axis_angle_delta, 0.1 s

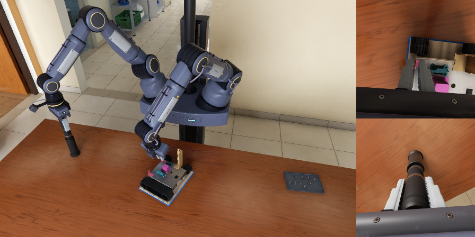R 419 -474 177, 0 1 -100, -50 -87 0, 32. L 409 -31 76, -32 10 -94, 30 96 0, 8. Base. Camera 1143 244 915, -76 -20 -62, -24 97 -1

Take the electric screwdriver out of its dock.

right position: 0.0 0.0 0.0; rotation: -0.99 -0.15 0.01 0.1; gripper: 0.0
left position: 0.0 0.0 0.2; gripper: 0.8
base: 0.0 0.0 0.0
